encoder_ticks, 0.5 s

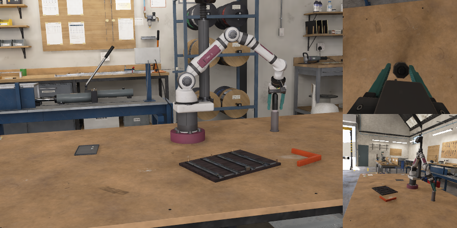R joints -82 40 88 15 62 -119, -38 476 128, -40 11 -91, 25 97 0, 51. Camera 1698 -378 447, -97 17 -18, 18 98 -3
1111,2505,3053,2215,2750,691,51

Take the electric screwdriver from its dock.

1099,2515,3053,2225,2734,700,14
